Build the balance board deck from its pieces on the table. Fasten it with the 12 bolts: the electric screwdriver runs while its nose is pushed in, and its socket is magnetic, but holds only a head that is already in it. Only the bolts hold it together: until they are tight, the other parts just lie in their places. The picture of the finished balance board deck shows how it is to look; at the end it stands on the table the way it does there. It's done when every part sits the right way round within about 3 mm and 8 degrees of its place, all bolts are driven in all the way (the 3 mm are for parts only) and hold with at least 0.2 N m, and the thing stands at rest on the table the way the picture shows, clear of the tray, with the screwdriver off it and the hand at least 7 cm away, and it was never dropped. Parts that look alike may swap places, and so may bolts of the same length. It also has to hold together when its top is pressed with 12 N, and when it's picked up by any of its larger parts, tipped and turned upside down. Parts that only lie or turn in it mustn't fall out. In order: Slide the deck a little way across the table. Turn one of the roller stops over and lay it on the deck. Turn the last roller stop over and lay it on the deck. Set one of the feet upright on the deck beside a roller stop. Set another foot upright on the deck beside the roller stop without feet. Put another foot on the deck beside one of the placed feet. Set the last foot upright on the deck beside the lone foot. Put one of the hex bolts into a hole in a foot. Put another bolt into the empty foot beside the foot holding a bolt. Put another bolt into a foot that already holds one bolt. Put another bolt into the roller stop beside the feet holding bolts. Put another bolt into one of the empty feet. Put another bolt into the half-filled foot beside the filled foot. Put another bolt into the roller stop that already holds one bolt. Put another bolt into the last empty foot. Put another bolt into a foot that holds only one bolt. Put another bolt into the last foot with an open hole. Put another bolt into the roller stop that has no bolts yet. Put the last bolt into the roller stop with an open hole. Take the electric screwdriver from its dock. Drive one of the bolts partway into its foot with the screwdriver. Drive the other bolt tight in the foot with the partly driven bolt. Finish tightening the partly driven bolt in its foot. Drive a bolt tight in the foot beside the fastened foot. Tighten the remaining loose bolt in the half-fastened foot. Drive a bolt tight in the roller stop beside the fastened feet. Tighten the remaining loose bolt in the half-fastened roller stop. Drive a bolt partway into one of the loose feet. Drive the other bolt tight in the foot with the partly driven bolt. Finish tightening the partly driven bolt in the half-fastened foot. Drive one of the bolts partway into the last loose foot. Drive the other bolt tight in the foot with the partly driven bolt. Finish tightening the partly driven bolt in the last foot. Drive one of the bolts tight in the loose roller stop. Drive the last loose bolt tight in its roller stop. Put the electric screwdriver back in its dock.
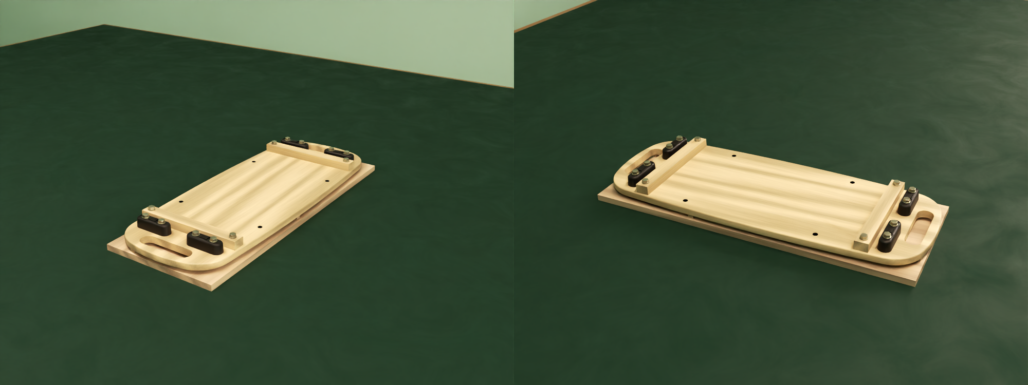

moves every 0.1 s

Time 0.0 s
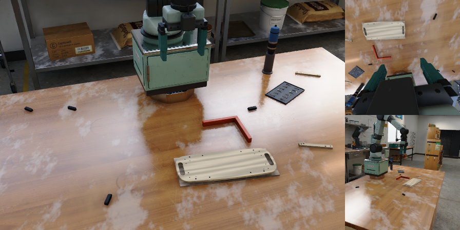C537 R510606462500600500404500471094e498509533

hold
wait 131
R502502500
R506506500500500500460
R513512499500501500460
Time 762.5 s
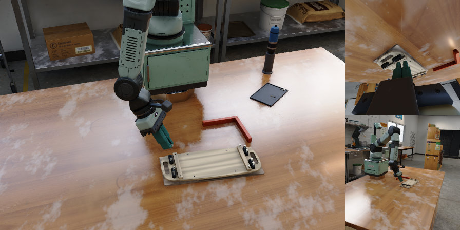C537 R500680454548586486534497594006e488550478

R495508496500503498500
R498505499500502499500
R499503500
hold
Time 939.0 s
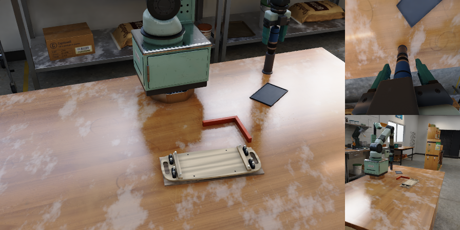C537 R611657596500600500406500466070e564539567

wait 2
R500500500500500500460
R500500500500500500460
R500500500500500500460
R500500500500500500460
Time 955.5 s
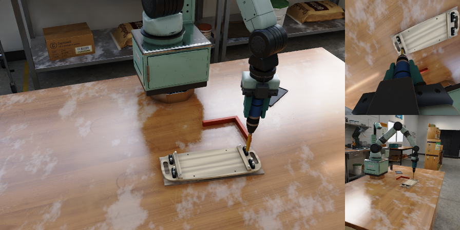C537 R563651456499600501400499504037e529533501

R500503500
hold
hold
hold
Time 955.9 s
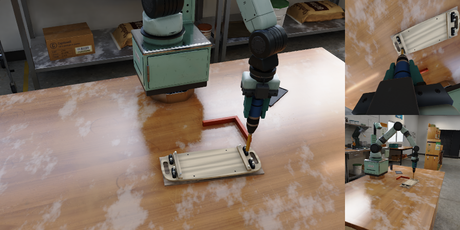C537 R563651456499600501400499504037e529533501

R500503500
hold
hold
hold
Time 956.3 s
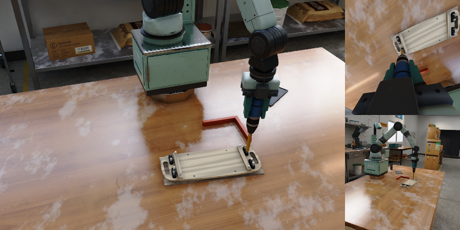C537 R563651456499600501400499504037e529533500

hold
R500503500
hold
hold
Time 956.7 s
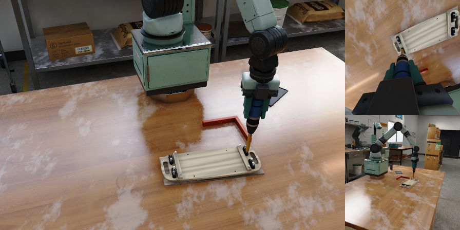C537 R563652456499600501400499504037e529533500

hold
hold
hold
hold
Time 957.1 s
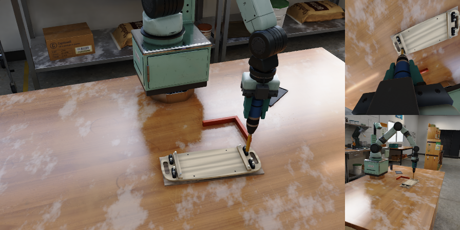C537 R563652456499600501400499504037e529533500

Re507501504
hold
hold
hold
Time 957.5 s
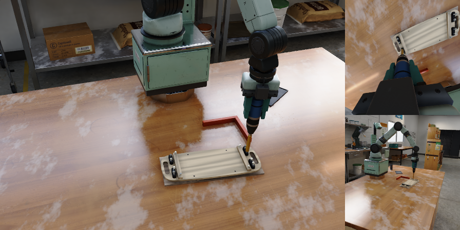C537 R563652456499600501400499504037e531533501

hold
hold
hold
hold
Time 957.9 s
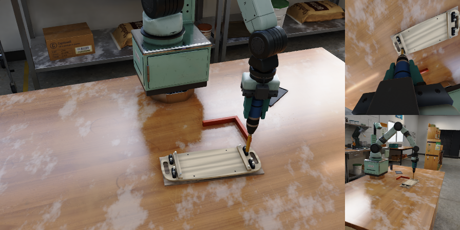C537 R563652456499600501400499504037e531533501

hold
hold
hold
hold
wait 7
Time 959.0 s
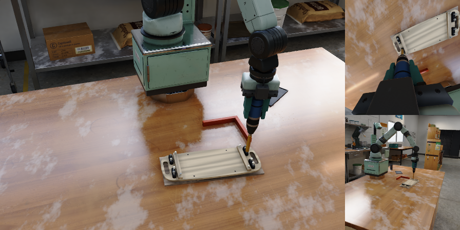C537 R563652456499600501400499504037e531533501

hold
hold
hold
hold
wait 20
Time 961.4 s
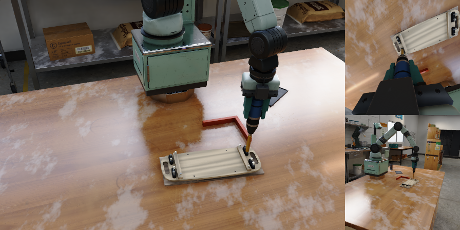C537 R563652456499600501400499504037e531533501

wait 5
R500501500
R499500501499500499500
R497499506495500497500
R494499510491500495500
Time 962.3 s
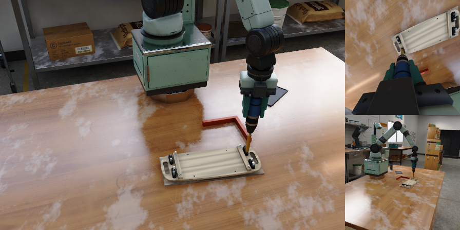C537 R562651457501600496400501504037e530532503

R491500514488500493500
R489501517487500491500
R489502518486500491500
R489503517487500492500
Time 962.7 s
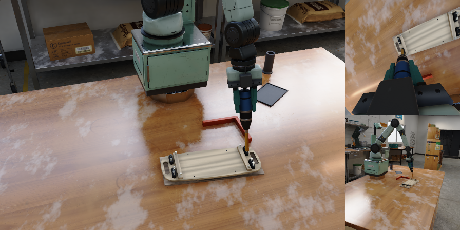C537 R558652464514596476401515503037e528525511

R491503517488500492500
R492503514489500493500
R495499509493500496500
R498495503
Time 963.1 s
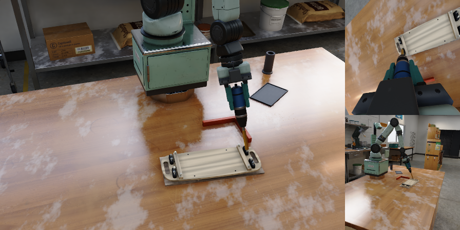C537 R555653469522591464403523500037e529523515

R502490496503500502500
R505487492506500504500
R505488492506500504500
R503493494505500503500
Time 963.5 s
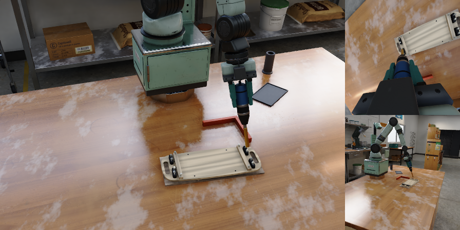C537 R557649467517594471402518502037e526522516

R504496493506499504500
R505497490509499506500
R507497487512500507500
R507497486513500508500
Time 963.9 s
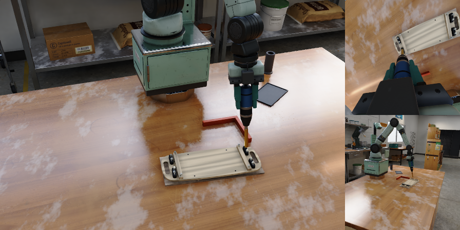C537 R558648463510598482401511503037e526524512

R508497486512500508500
R508497489510500506500
R506498492507501504500
R503498495505501503500
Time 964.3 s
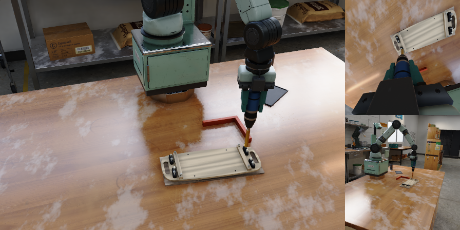C537 R561648458500600498400501504037e528529506

R501499497
hold
hold
hold
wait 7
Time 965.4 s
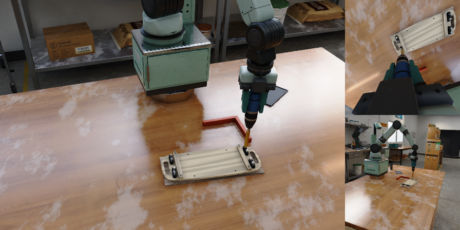C537 R561648458500600499400500505037e529530505

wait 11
R501499502
R502501506
R503502509
R503502510
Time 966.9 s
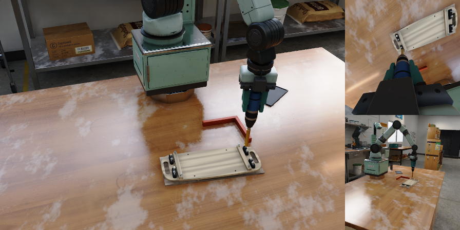C537 R562649460500600499400500505037e530530505

R503501508
hold
hold
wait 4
R500500500
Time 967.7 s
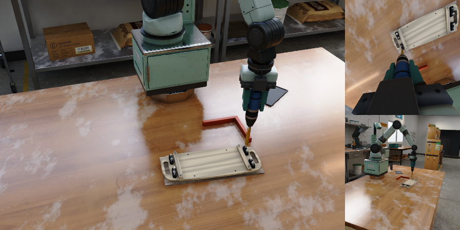C537 R563649461500600499400500505037e530529506

hold
R500501500
hold
R500500500
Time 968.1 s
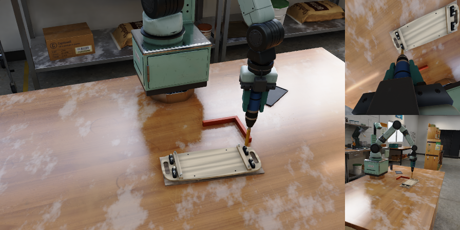C537 R563650462500600499400500505037e530530506

R500500500
hold
R500501500
hold
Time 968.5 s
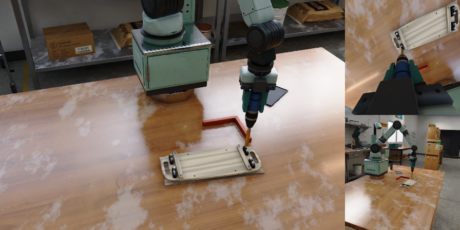C537 R563650461500600499400500504037e531530506

R500501500
hold
R499500500
hold
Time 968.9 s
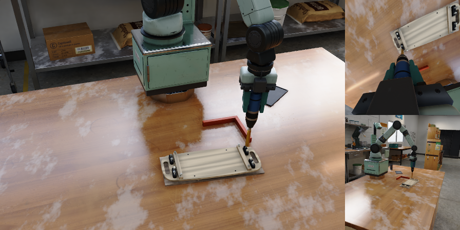C537 R563650461500600499400500505037e530530505

hold
hold
hold
hold
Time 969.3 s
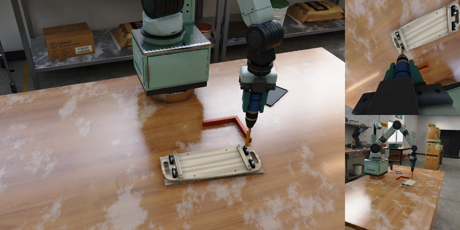C537 R563650461500600499400500505037e530530505

R499500500500498501500
R499500500500491501500
R499500500500484501500
R498500500500481501500
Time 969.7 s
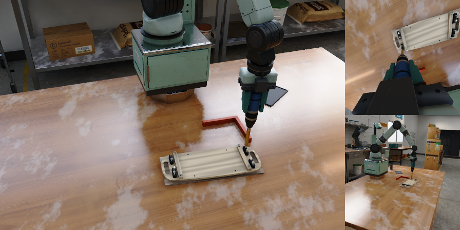C537 R563650462500600500401500489037e529530505

R498501500500481500500
R498500499500481500500
R500499500500480500500
R500500500500480500500
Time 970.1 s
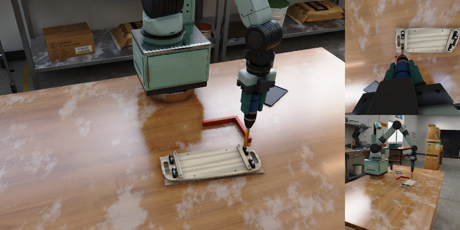C537 R562650461500600500406500465037e527530503

R500500500500481500500
R499500500500481500500
R500500500500481500500
R500500500500480500500
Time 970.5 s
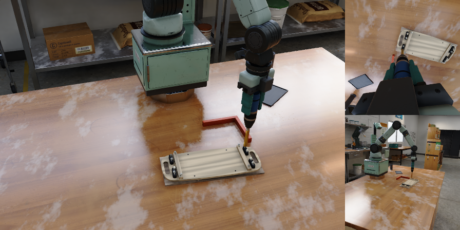C537 R562650462500600500421500439037e525530501

R500500500500480500500
R500500500500481500500
R500500500500481500500
R500500500500481500500
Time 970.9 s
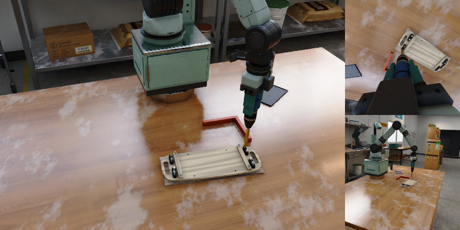C537 R562650462500600500438500421037e523531500

R500500500500480500500
R500500500500481500500
R500500500500482500500
R500501500500489500500
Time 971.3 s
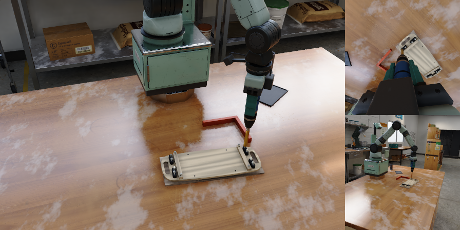C537 R562650462500600500464500407037e520531498

R500500500
hold
hold
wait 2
Re506500503
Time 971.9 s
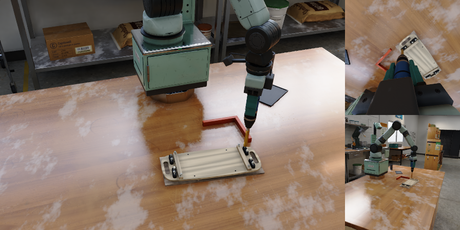C537 R562650462500600500465500406037e520531498

hold
hold
hold
hold
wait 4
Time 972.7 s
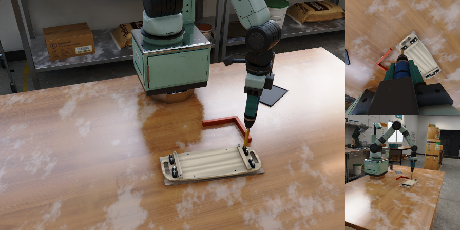C537 R562651462500600500465500406037e521531499

R500501500
hold
R500502500
R500503500
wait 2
R500502500
